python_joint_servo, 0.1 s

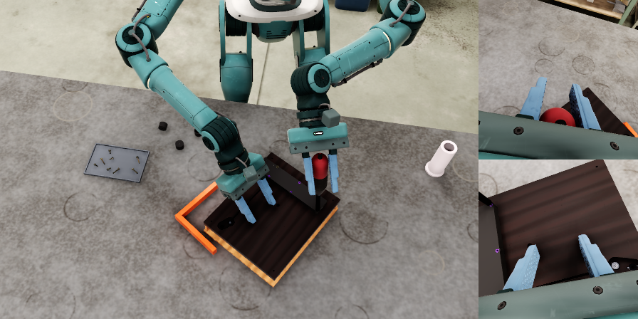R joints 76 35 -85 74 -100 45 0, 651 -137 826, 49 39 -78, 63 -78 0, 56. L joints 90 -2 -82 55 -142 70 58, 706 -27 1003, 81 5 -59, -3 -99 -12, 33. Torso joints 310. Base. Camera 1154 -239 1830, -54 6 -84, 10 100 0
right.servo_j([1.327, 0.610, -1.484, 1.287, -1.750, 0.788, 0.000])
right.gripper.move(0.056)
left.servo_j([1.579, -0.032, -1.434, 0.965, -2.486, 1.226, 1.004])
left.gripper.move(0.033)
torso.move(0.310)
base.move(0.000, 0.000, 0.000)

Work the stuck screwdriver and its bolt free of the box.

right.servo_j([1.310, 0.593, -1.497, 1.256, -1.745, 0.793, -0.018])
left.servo_j([1.584, -0.032, -1.429, 0.959, -2.474, 1.231, 0.992])
left.gripper.move(0.010)
torso.move(0.309)
